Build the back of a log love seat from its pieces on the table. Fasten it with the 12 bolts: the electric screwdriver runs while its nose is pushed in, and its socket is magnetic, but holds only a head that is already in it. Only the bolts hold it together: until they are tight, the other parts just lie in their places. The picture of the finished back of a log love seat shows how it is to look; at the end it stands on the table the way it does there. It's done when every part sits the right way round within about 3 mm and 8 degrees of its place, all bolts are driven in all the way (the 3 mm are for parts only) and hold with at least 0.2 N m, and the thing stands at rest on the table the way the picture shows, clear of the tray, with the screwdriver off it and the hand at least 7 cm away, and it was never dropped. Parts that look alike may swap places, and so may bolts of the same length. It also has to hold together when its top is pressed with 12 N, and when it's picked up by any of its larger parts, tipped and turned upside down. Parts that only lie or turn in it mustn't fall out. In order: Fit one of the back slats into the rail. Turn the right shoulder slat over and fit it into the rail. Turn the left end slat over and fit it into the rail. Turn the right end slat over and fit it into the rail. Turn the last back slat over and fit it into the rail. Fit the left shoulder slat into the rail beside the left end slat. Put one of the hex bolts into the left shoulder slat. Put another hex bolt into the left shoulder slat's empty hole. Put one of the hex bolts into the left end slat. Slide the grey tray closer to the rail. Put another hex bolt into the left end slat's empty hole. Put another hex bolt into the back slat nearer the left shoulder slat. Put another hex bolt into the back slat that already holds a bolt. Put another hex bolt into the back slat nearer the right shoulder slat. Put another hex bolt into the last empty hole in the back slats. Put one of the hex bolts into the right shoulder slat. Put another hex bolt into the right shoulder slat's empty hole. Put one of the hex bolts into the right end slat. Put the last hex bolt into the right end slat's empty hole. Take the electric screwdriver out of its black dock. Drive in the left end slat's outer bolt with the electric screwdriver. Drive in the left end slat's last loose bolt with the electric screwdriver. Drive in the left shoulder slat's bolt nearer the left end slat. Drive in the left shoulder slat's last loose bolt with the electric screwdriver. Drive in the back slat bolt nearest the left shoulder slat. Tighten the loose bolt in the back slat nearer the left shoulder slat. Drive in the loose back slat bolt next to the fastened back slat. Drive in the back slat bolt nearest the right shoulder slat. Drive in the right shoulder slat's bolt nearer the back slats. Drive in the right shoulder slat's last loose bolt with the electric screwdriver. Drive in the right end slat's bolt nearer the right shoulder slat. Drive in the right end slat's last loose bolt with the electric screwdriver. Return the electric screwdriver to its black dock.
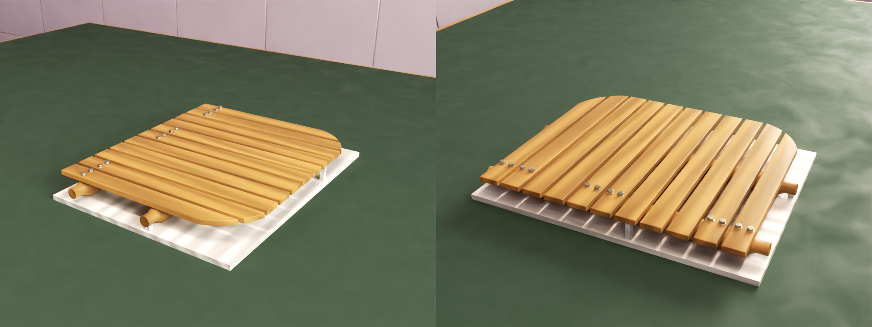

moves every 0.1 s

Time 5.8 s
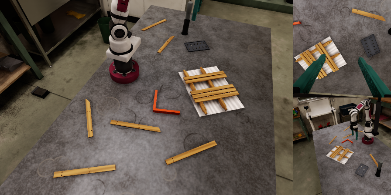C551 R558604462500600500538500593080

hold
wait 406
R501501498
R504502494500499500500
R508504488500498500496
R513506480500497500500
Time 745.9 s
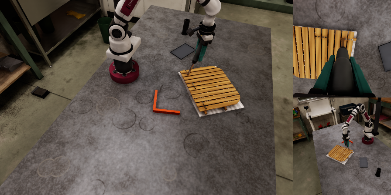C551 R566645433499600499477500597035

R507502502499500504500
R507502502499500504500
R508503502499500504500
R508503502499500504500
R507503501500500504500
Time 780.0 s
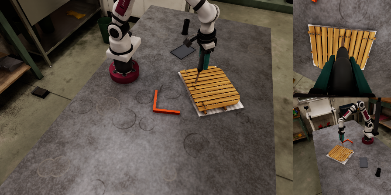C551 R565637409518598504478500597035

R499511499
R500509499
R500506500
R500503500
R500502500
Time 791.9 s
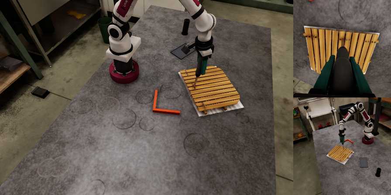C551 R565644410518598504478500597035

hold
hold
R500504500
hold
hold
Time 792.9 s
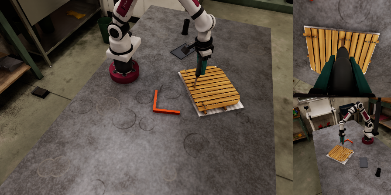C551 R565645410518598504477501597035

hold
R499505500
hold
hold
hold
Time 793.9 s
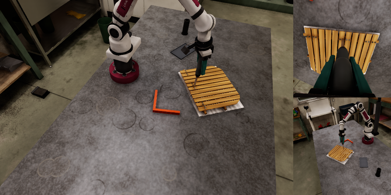C551 R565645410518598504478500597035

hold
R500504500
R502502500500500502500
R504500501499500503500
R505500502499500503500
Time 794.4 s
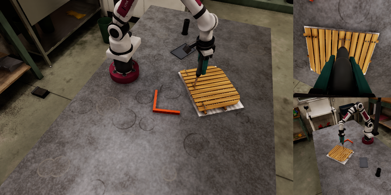C551 R566644410515599503478500597035

R506501501499500504500
R507502501499500505500
R508502502499500505500
R508502502499501504500
R507502502499501504500
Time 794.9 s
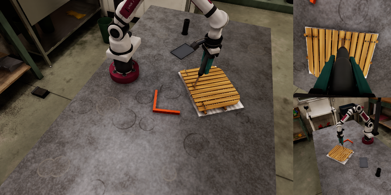C551 R569644411504600500478501598035

R507502502499500504500
R508503502499500504500
R508503502499500504500
R508503502500500504500
R508503502500500504500
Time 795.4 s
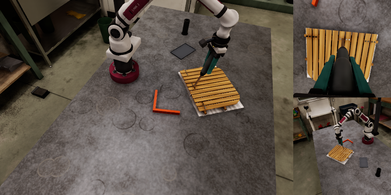C551 R572645411491600498478501598035

R508503503499500504500
R508503503499500504500
R507503502500500503500
R506503501500500503500
R505502501500500503500
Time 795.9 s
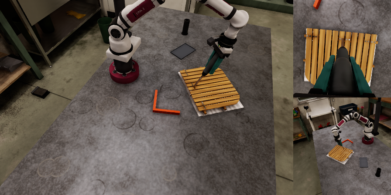C551 R576647412480598494478501597035

R504502501500500502500
R503501501500500501500
R501500500501500501500
R501497500
R500493500
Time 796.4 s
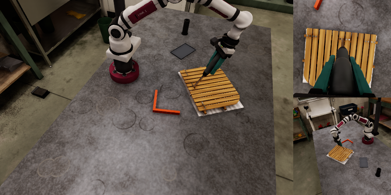C551 R577647413476597494477500597035

R500489500
R499485500500500499500
R496485499500500497500
R493489497501500494500
R491492495503500490500
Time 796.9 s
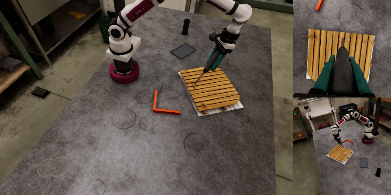C551 R575641412482598495477501597035

R487491493504500487500
R484490493504500485500
R484489493504500484500
R485490493503500486500
R488491494502500489500
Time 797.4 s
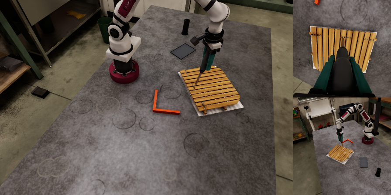C551 R568636409508600502478500597035

R492494496502500492500
R496497499
hold
R500499500
hold
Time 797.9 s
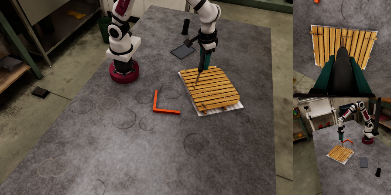C551 R565635407518598504478500597035

hold
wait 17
R500500500
R500503500
R500507500
R500511501
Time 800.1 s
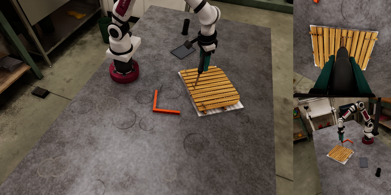C551 R565637407518598504478500597035

R499512500
R499509500
R500506500
R500504499
R500502499
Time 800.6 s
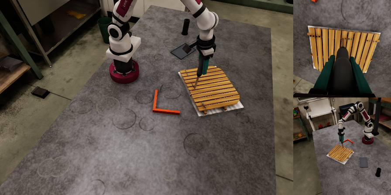C551 R565641407518598504478500597035

R500502500
R500502500
hold
R500502499
hold
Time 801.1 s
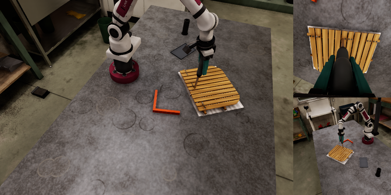C551 R565642407518598504478500598035

R500502499
R500503499
hold
R500503500
hold
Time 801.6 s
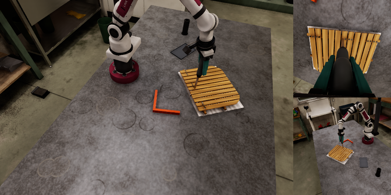C551 R565643407517598504478500598035

R500504500
hold
R500503500
hold
R500503500
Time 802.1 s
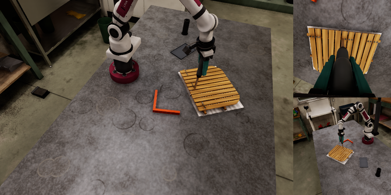C551 R565643407518598504478500597035

hold
R499504500
hold
hold
R500503500
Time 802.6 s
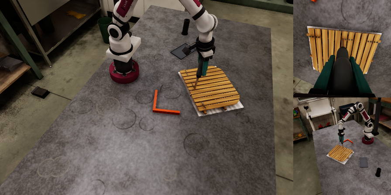C551 R565643407518598504478500597035

hold
hold
hold
hold
R500504500
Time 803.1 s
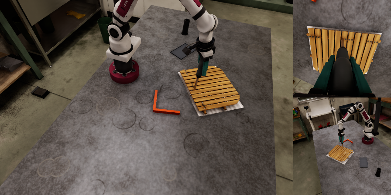C551 R565644407518598504478500598035

hold
hold
R499504500
R500504500
hold
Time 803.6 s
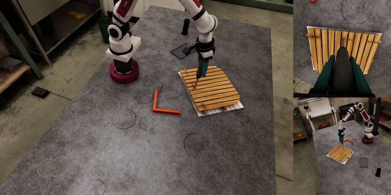C551 R565644407518598504478500597035

hold
R499504500
hold
hold
hold
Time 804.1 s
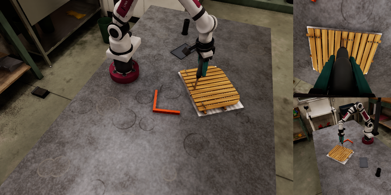C551 R565644407518598504478500597035

R500504500
hold
hold
hold
R499504500
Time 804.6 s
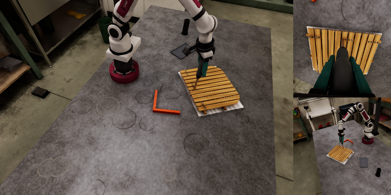C551 R565644407518598504478500597035

hold
hold
hold
hold
R500504499
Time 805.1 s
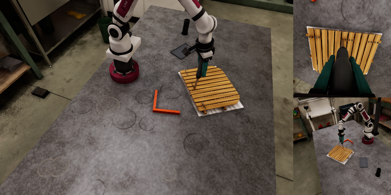C551 R565645407518598504478500597035

hold
R500504500
hold
hold
hold
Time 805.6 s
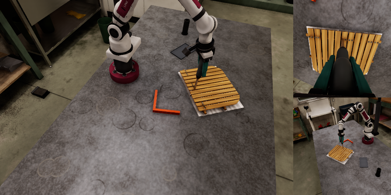C551 R565645407518598504478500597035

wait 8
R500503500
R502501500499500501500
R504499501499500502500
R506500501499500503500
R507501501499500504500
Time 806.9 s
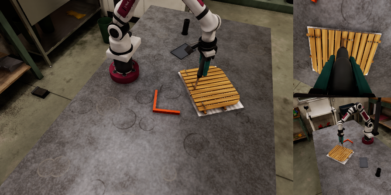C551 R566644407514599503478500597035

R508502502499500504500
R508502502498500504500
R507502502499500504500
R508502501499500504500
R508502502499500504500
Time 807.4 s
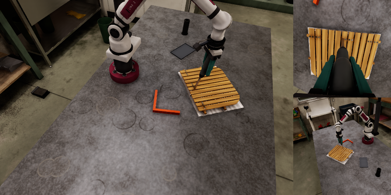C551 R570644408501600500478500598035

R508502502499500504500
R508502502499500503500
R508503502499500503500
R508503502499500504500
R508503502500500504500
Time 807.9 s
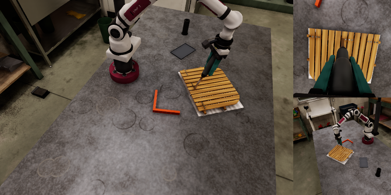C551 R574645409488599497478501598035

R508503502500500503500
R507503502499500503500
R507502502499500503500
R507502501500500502500
R506502501500500502500
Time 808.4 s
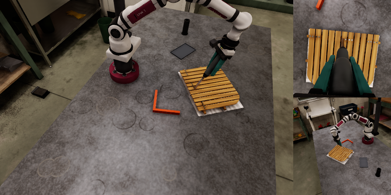C551 R576647410478597495478500598035

R504501501500500501500
R501499500500500500500
R500497500
R500493500
R499489500
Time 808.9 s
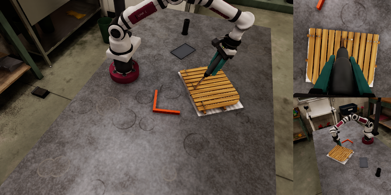C551 R577646410477597495478500598035

R498485500500500499500
R497485496501500497500
R496489488502500494500
R494492479502500490500
R492492471503500487500
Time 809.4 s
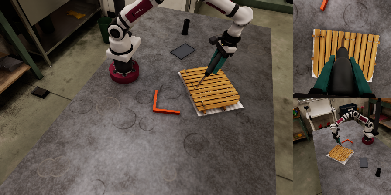C551 R575640405487599497478500598035

R491490466503500485500
R491489463503500484500
R492490465503500485500
R493491471502500488500
R496494480501500492500
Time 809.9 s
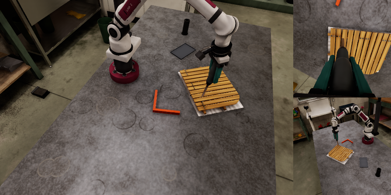C551 R571635387515599503478500598035

R498497491
hold
hold
hold
hold
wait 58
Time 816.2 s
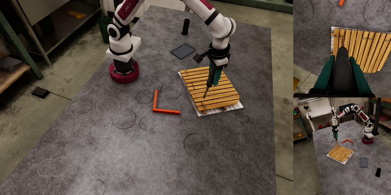C551 R570635385518598503478501598035

R500502500
R500506500
R500510499
R500512499
R500510500
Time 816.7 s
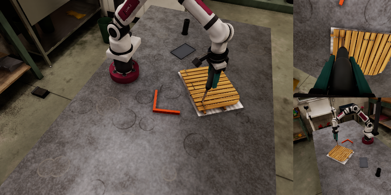C551 R570640384517598503478501598035

R500507500
R499504500
R499503500
R500502500
R500501500
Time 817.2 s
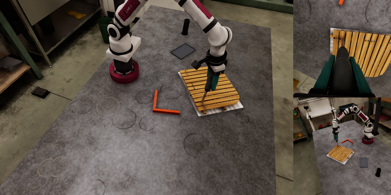C551 R570642384517598503478501598035

R500501500
R499501501
R499502501
R499502501
R499503501
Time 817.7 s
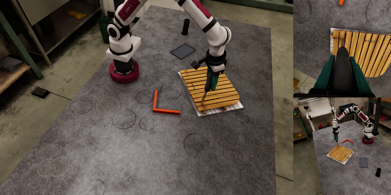C551 R570642384518598503478501598035

hold
R500504501
hold
hold
R499504500
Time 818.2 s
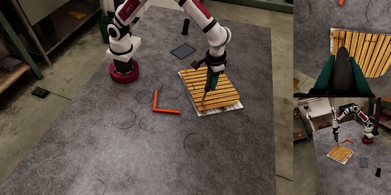C551 R570643384518598503478501598035

hold
R499504501
hold
R499504501
R499505501
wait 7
R499503501
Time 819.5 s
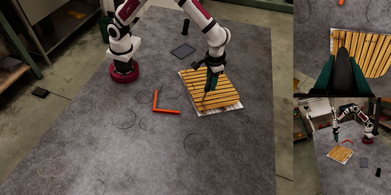C551 R570643384518598503478502598035

R499502501
R499501500
R499501500
R499500501
R499499501
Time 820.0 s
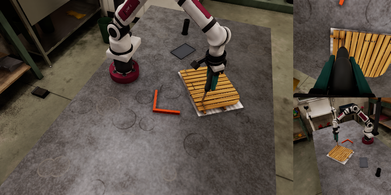C551 R570642384518598503478501598035

hold
R500499500
hold
hold
hold
